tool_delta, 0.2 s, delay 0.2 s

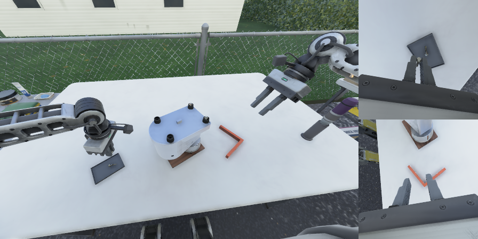R 284 273 330, -49 87 -12, -23 0 97, 34. L -269 416 240, -16 99 1, -5 0 -100, 11. Base. Head -7 45. Camera 497, 0 71 71, 100 0 0

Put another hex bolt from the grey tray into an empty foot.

R500500500500500500500 L530507414500535505490 B500500500 E500500
